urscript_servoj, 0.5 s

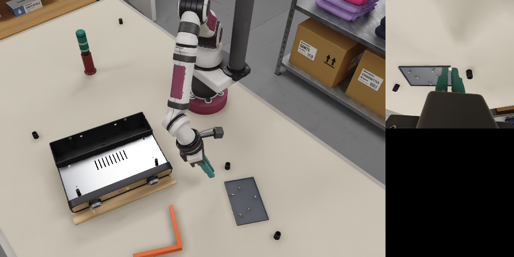R joints -35 38 108 19 52 34, 244 286 68, -30 26 -92, -62 -78 -1, 6. Camera 692 695 970, -44 -48 -76, -75 66 1
servoj([-0.6133, 0.6657, 1.8887, 0.3345, 0.9150, 0.5916])
rq_move(236)

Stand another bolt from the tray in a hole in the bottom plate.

servoj([-0.5148, 0.4405, 2.0696, -0.1831, 0.7389, 0.8735])
rq_move(255)
